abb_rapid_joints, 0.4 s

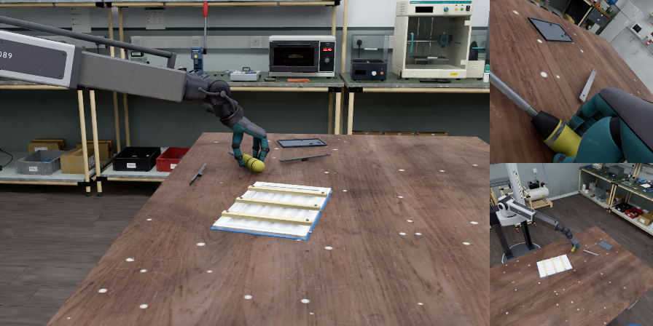R joints -34 77 233 -1 -40 2, 708 469 783, 0 0 -100, 84 55 0, 28, tips 15 23 122, 21 67 123, 4 66 123, -12 65 120, -27 62 108. Torso joints 645. Base. Camera 816 -974 1165, -8 96 -26, 100 8 0
MoveAbsJ [-34.4,77.0,233.2,-1.0,-39.9,1.7], vmax, fine, tool0;
g_MoveTo 27.6;
Set_thumb [15.3,23.5,122.4];
Set_index [20.5,66.7,123.2];
Set_middle [3.8,65.6,123.3];
Set_ring [-12.4,65.1,120.0];
Set_little [-27.2,62.1,107.7];
Set_torso [645.0];
Set_base [0.0,0.0,0.0];

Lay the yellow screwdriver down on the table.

MoveAbsJ [-34.2,76.7,233.1,0.1,-39.4,1.1], vmax, fine, tool0;
g_MoveTo 12.3;
Set_thumb [15.9,49.5,113.3];
Set_index [20.8,52.4,120.0];
Set_middle [4.3,56.4,120.2];
Set_ring [-12.4,61.2,118.6];
Set_little [-27.2,62.0,107.6];
Set_base [0.0,-0.2,0.0];
